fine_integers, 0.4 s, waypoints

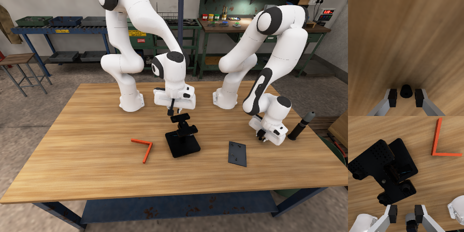R 393 -60 239, 0 1 -100, -26 -97 -1, 28. L 417 473 20, 0 0 -100, 87 50 0, 29. Camera 991 -105 770, -72 5 -69, 6 100 1
39310,-5961,23880,-31065,4040,75,2777,41740,47329,2019,15685,27203,-13,2858

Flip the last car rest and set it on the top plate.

39300,-5960,23884,-31062,4042,77,2777,41758,47366,2026,15680,27206,-18,2058
